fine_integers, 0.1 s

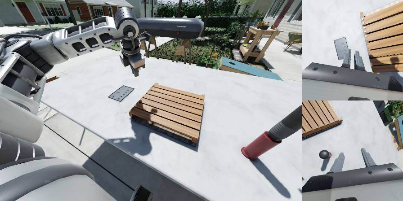R 490 -245 301, 56 26 -79, 82 -31 48, 52. L 480 318 180, 37 23 -90, -40 -83 -38, 11. Base. Head 28 40. Camera 115 40 390, 68 36 -64, 47 -88 0
48981,-24547,30078,22316,17500,9586,5221,47983,31787,17992,-26931,6807,-4448,1137,0,0,0,4887,6998

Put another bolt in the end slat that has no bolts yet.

48975,-24531,30080,22315,17502,9584,5221,47866,32442,16889,-27258,4469,-4277,1137,-1,-1,1,4865,6998
